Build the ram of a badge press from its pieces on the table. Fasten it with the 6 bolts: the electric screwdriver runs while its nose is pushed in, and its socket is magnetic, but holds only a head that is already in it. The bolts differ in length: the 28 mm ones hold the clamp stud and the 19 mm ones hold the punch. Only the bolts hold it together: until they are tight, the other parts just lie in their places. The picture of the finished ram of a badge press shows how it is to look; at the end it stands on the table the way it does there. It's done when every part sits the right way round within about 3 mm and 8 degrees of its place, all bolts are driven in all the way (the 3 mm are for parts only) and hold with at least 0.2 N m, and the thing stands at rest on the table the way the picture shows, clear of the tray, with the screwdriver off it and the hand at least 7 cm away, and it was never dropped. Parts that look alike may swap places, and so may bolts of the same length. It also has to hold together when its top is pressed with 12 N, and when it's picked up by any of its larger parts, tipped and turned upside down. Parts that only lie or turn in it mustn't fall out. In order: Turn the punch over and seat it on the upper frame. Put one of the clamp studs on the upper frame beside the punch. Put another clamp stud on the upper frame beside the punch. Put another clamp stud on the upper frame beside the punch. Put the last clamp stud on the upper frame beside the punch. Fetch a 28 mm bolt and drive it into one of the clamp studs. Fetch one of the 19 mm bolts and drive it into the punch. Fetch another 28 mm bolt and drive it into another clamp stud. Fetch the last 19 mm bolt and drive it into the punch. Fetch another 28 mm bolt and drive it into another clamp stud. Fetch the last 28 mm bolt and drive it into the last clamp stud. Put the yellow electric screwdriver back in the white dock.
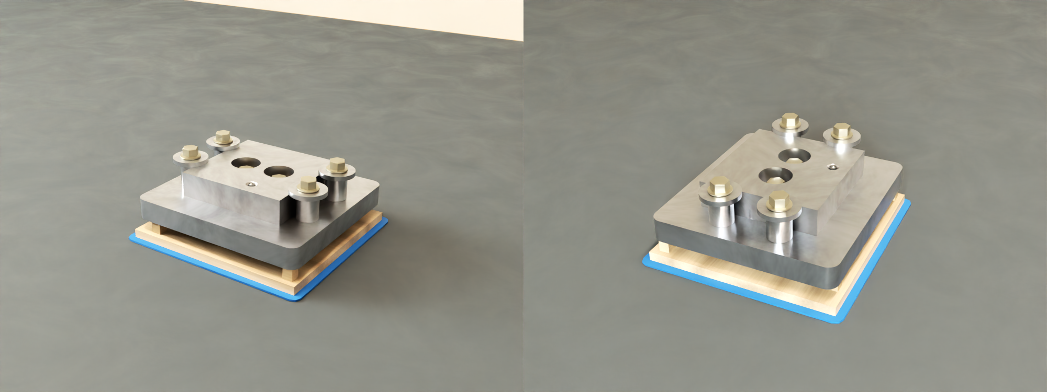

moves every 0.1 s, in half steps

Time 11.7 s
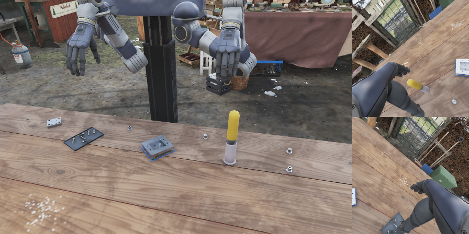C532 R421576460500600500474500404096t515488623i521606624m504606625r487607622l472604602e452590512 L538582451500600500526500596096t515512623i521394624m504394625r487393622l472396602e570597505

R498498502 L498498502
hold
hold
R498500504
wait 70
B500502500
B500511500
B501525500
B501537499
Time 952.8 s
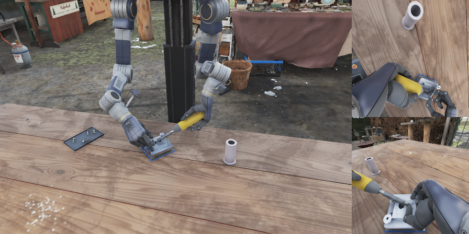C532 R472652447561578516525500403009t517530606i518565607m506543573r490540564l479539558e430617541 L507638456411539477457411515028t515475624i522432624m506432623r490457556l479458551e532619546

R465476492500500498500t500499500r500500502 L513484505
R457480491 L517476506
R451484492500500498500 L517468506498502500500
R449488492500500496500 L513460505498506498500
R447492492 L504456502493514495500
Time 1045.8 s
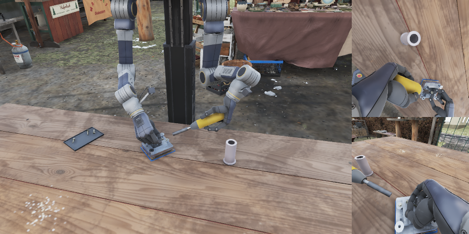C532 R480654448554584505508500400000t518540606i519554608m507545563r490543556l478542551e433618548 L524635452405531494469408523028t517475625i522432625m506432624r490457556l478458551e539620531

R488506501 L484508500500498502500
R488506501 L480512502
R488506501 L478512503498500502500
R490504501 L476510501
R494502503 L480508500
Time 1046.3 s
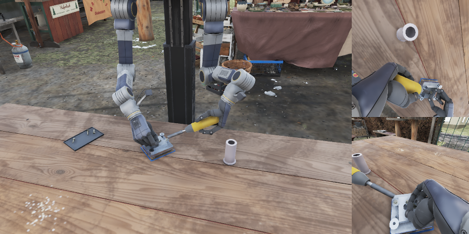C532 R477656447555584505508500400000t518540606i519554608m507545563r490543556l478542551e433619548 L519638451405529494470408524028t517475625i522432625m506432624r490457556l478458551e539620534

L486506500500498502500
L492502501
L496500502500500500500t501471490
hold
hold
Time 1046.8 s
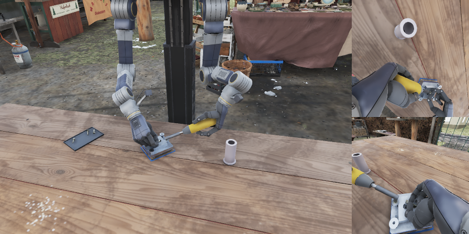C532 R476656447554584505508500400000t519540606i519554608m507545563r490543556l478542551e433619548 L517640451404529493471407523028t517475625i522432625m506431624r490457556l478458551e539620535

hold
Li499518494
hold
hold
hold
hold
hold
hold
hold
hold
hold
hold
hold
hold
Rt500506496
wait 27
Rt499506496
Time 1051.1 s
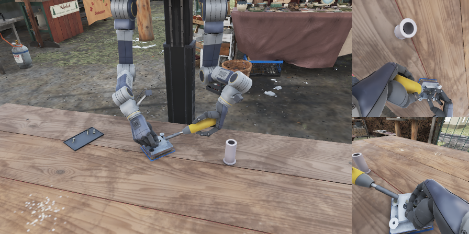C532 R476656447554584505508500400000t519540606i519554608m507545563r490543556l478542551e433619548 L517639451404529493471407523028t517475625i523432625m506431624r490457556l478458551e539620535

hold
hold
hold
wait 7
Rt501506496
hold
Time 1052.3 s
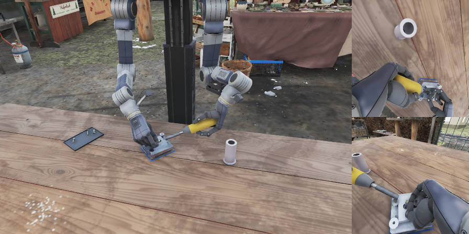C532 R476656447554584505508500400000t518540606i519554608m507545563r490543556l478542551e433619548 L517639451404529493471407523028t517475625i523432625m506431624r490457556l478458551e539620535

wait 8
Li498518494
hold
hold
hold
hold
hold
L498498500
L496498500
L492498501
L488498501i498519493
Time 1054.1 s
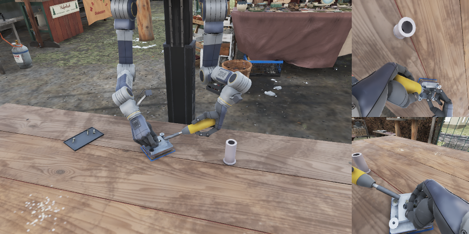C532 R476656447554584505508500400000t518540606i519554608m507545563r490543556l478542551e433619548 L516640451404529493471407523028t517475625i523432625m506431624r490457556l478458551e539620535

L486500502
L486502502
L488502501
R498498502 L490500501
L490500501
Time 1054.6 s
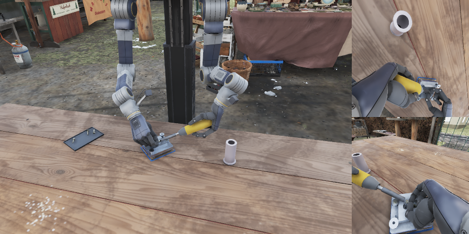C532 R476656447554584505508500400000t518540606i519554608m507545563r490543556l478542551e433619548 L513641450404529493471407523028t517475625i523433624m506431624r490457556l478458551e539620535

L490500501
L492500503
hold
L496498502
L494498501
L494500501
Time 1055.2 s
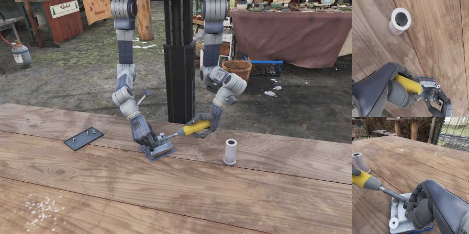C532 R476656447554584505508500400000t518540606i519554608m507545563r490543556l478542551e433619548 L512641450404529493471407523027t517475625i523433624m506432624r490457556l478458551e539620536

hold
Rt501507496 L492500501m500512496
hold
L490500503
Lt502471491
hold
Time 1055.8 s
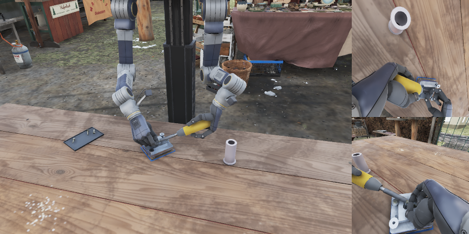C532 R476656447554584505508500400000t518540606i519554608m507545563r490543556l478542551e433619548 L511641450404528493471407523028t517475625i523433624m506432624r490457556l478458551e539620536

L490498503
L488498503t502471490
hold
hold
hold
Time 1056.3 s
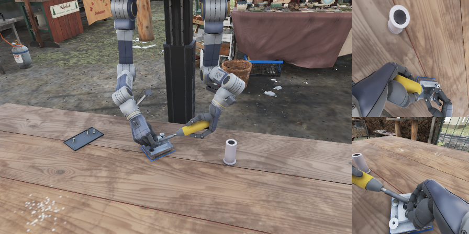C532 R476656447554584505508500400000t518540606i519554608m507545563r490543556l478542551e433619548 L511641450404529493471407523028t517475625i523433624m506431624r490457556l478458551e539620536

hold
hold
hold
hold
hold
hold
hold
hold
hold
hold
hold
hold
hold
hold
Lt502471490
hold
hold
R498498502
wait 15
R498500502t501505497i501496498 L496498502
Rt500502499i500499499 L498498502t503471490
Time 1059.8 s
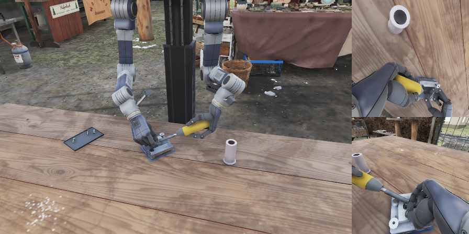C532 R476656447554584505508500400000t518540606i519554608m507545563r490543556l478542551e433619548 L511641450404529493471407523028t517475625i523433624m506431624r490457556l478458551e539620536

Rt500499500i500501500 L500496502
Rt500498500i500502500
Rt500499500i500501500 L502496502
Rt500498500i500502500m500500501 L502496504t502471490
Rt500493500i499507500m500499505r500500503l500500503 L502496504
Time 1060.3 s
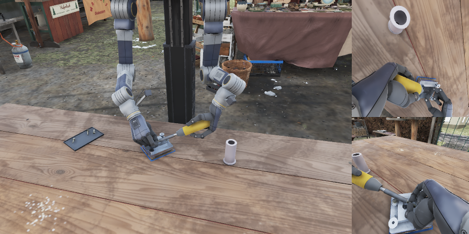C532 R476656447555584505508500400000t518538606i519556608m507545563r490543556l478542551e433619548 L511641450404529493471407523027t518475625i523433624m506431624r490457556l478458551e539620536

Rm500498507r500497506l501498505
Rt500494501m499498508r500499504l501497505
Rm499500506r500497504l501498504
Rt500497501i500502500r500498503l500500503
R500498502r500498503l500500502
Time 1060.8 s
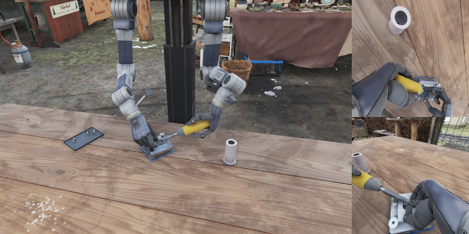C532 R476656447555584505508500400008t518531606i518563608m506543573r490540563l479539557e433619548 L511641450404529493471407523027t518475625i523433624m506431624r490457556l478458551e539620536

Rm500500502r500500502l500500502
R498494502
R496488502r500501501
R494482501r500501501 L502496502
R490478501e489498495 L504494502
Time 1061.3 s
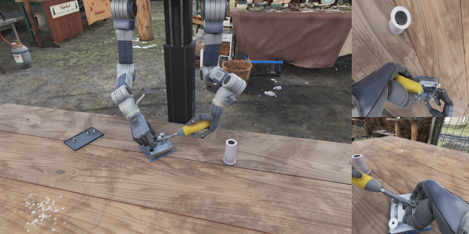C532 R476654447555584505508500400010t518529607i518565608m506543574r490540565l478539559e433619548 L511641450404529493471407523027t518475625i523433624m506431624r490457556l478458551e539620536

R480476500500496498500 L506492501
R470478499500492498500 L508490503
R462484498502488496500 L512484503
R456490499503484494500 L516480502
R451494498501482492500 L516472502498502500500
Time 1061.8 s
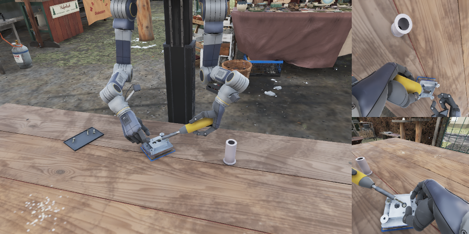C532 R467649447556582510517501401010t518529607i518565608m506543574r490540566l478539559e429617544 L514638450404529493471407523027t518475625i523433624m506431624r490457556l478458551e539620535

R449498496501482492500 L513462505498504498500
R449502496503480492500 L505456505493512495500
R449504496503480492500 L497456506487520491500
R453506497503482492500 L487458506479530488500
R457508497501484492500t499499500i499501500 L476462505474538485500
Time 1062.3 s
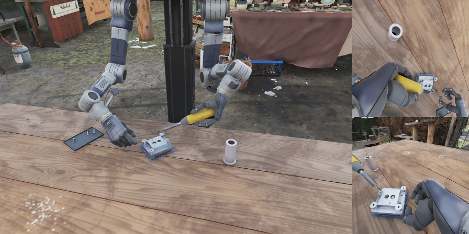C532 R454650446560577522534501406010t518529607i518565608m506543574r490540566l478539559e423613535 L515628452406535504469412537027t518475625i523433624m506431624r490457556l478458551e539620529

R466506498501486494500 L470464503472544483500
R474504501502490496500 L466466502470546483500
R484502504 L464466504470546483500
L465466508468544482500
L465468510468544482500
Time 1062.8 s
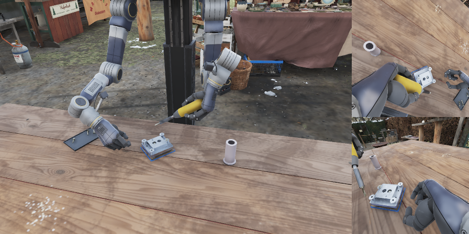C532 R448651446561574528541500409011t517528607i517566608m506543574r490540566l478539559e419610530 L506620453421554529479432570027t517475625i523433624m506432624r490457556l478458551e539619522

R500498504 L467470510470544481500t501471490
L467470510472544483500
L467470510472544483500
L465470510470544481500t502471490
L465470512470544481500
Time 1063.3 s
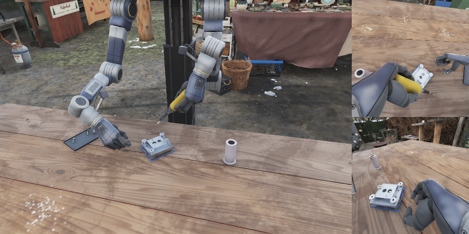C532 R448651446561574528541500409011t517528607i517566608m506543574r490540566l478539559e419610530 L498613456448576538504457590027t517475625i523433624m506432624r490457556l478458551e538618514

L465474512470544483500
L463478510470544483500
L463478512470544483500i497518494
L463476514470544483500
L465480514470546481500
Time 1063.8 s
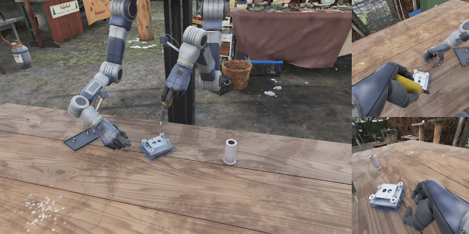C532 R448651446561574528541500409011t517528607i517566608m506543574r490540566l478539559e419610530 L489608458477593530537480591028t517475625i522433624m506432624r490457556l478458551e536616508

L465484514470544481500
L467486514472542483500i499518494
L469490514474540485500e502494484
L477498511479532488500
L485506508485522492500
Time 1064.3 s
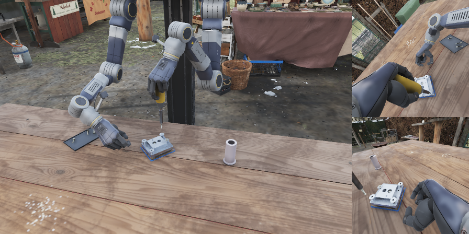C532 R448651446561574527541500409011t517528607i517566608m506543574r490540566l478539559e419610530 L481606461501600509567493574027t517475625i523433624m506432624r490457556l478458551e535614504

L491514507491514495500
L499516506496506498500
L502514504
L502508502
hold
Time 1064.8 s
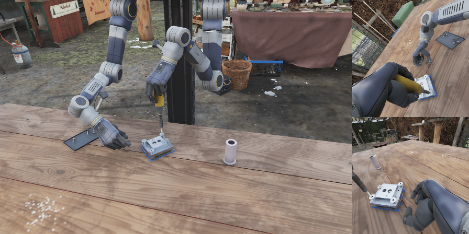C532 R448651446561574527541500409011t517528607i517566608m506543574r490540566l478539559e419610530 L480610461503600505571494570027t517475625i523433624m506432624r490457556l478458551e537615508

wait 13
Lm500512495
hold
hold
hold
hold
hold
hold
hold
hold
hold
hold
hold
hold
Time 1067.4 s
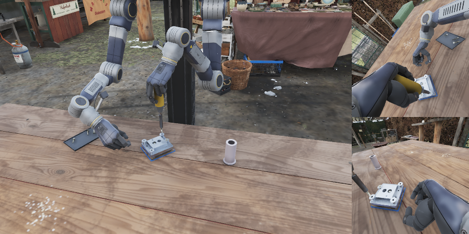C532 R448651446561574527541500409011t517528607i517566608m506543574r490540566l478539559e419610530 L480611461503600505571494570027t517475625i523433624m507432624r490457556l478458551e537615508

hold
hold
hold
hold
hold
hold
hold
hold
hold
hold
Lt502471490
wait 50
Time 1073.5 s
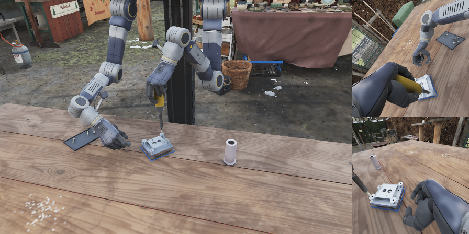C532 R448651446561574527541500409011t517528607i517566608m506543574r490540566l478539559e419610530 L480611461503600505571494570027t518475625i523433624m507432624r490457556l478458551e537615508

hold
hold
hold
hold
hold
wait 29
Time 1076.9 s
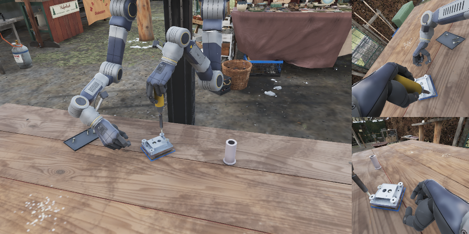C532 R448651446561574527541500409011t517528607i517566608m506543574r490540566l478539559e419610530 L480611461503600505571494570027t518475625i523433624m507432624r490457556l478458551e537615508

L500500500
hold
L502500498
L502500498
hold
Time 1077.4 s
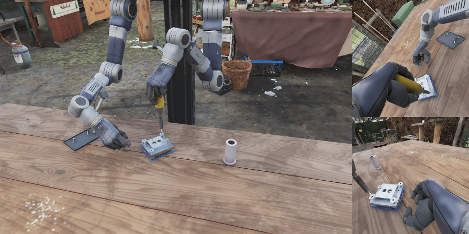C532 R448651446561574527541500409011t517528607i517566608m506543574r490540566l478539559e419610530 L480612460503600505571494570027t518475625i523433624m507432624r490457556l478458551e537616508

L500498500
L500500502
L500504502
L500506502
L500504502
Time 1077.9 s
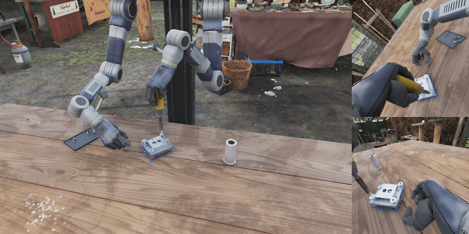C532 R448651446561574527541500409011t517528607i517566608m506543574r490540566l478539559e419610530 L480613460503600505571494570027t518475625i523433624m507432624r490457556l478458551e537616509

L500500502
hold
hold
hold
hold
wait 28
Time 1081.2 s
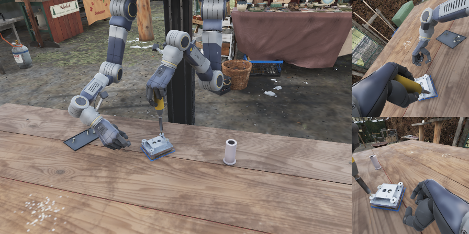C532 R448651446561574527541500409011t517528607i517566608m506543574r490540566l478539559e419610530 L480613460503600505571494570027t518475625i523433624m507432624r490457556l478458551e537616510

hold
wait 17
L502498502
L502502504
L502506502
L504506498
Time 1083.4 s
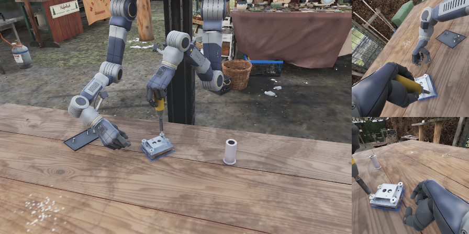C532 R448651446561574527541500409011t517528607i517566608m506543574r490540566l478539559e419610530 L480615460503600505571494570027t518475625i523433624m507432624r490457556l478458551e538616511

L505504491
L507500489
L507500489
L505500489
L503500492
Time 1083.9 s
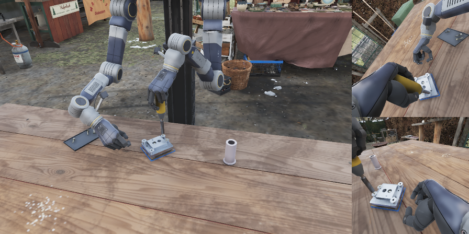C532 R448651446561574527541500409011t517528607i517566608m506543574r490540566l478539559e419610530 L481616457503600505571494570027t518475625i523433624m507432624r490457556l478458551e538616511

L502502498
L502504502
L502504502
L502502502
hold
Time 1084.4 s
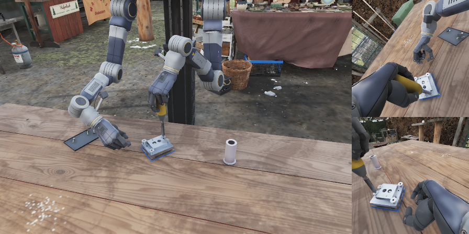C532 R448651446561574527541500409011t517528607i517566608m506543574r490540566l478539559e419610530 L482618456503600505571494570027t518475625i523433624m507432624r490457556l478458551e538617512

hold
hold
hold
hold
hold
hold
hold
hold
hold
hold
hold
hold
hold
hold
hold
hold
hold
hold
Lt501471491
hold
hold
Lt501471490
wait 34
L502500502
L502502502
L502504504500500498500
hold
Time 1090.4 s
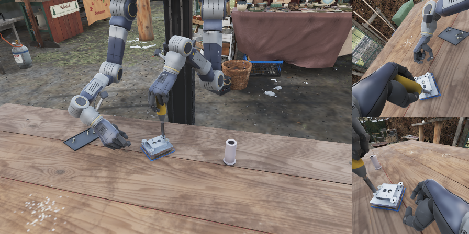C532 R448651446561574527541500409011t517528607i517566608m506543574r490540566l478539559e419610530 L482618456504600505571494570027t518475625i523433624m507432624r490457556l478458551e539617512

L500504502
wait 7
L502504502t500475492i498515495m500510496
Lt500489498i499506499m500504499
Lt500501500i500499500m500499500
Lt500502500i500498500m500498500
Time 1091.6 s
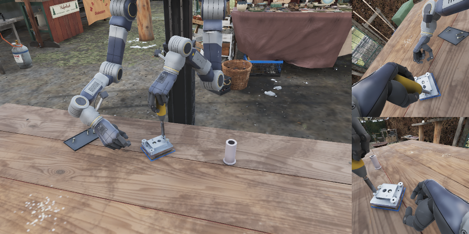C532 R448651446561574527541500409011t517528607i517566608m506543574r490540566l478539559e419610530 L482618456504600505571494570030t518477625i524432625m507430624r490457556l478458551e539617512

Lt500502500i500497500m500497500
Lm500498500
Lt500501500
Li500501500m500502500
Li500503500
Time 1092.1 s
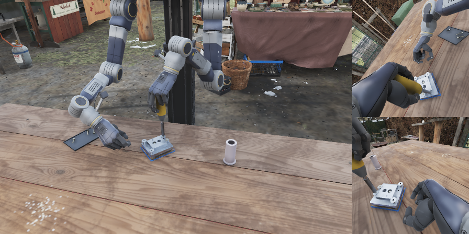C532 R448651446561574527541500409011t517528607i517566608m506543574r490540566l478539559e419610530 L482618456504600505571494570034t518479625i523429625m507429624r490457556l478458551e539617512

L502504502498500498500
L504504500496500496500t497498499i500500501m499501501r500502507l500502506
Li500498500m499504500r500503510l500503509
Li500498500m499504500
Lm500502500
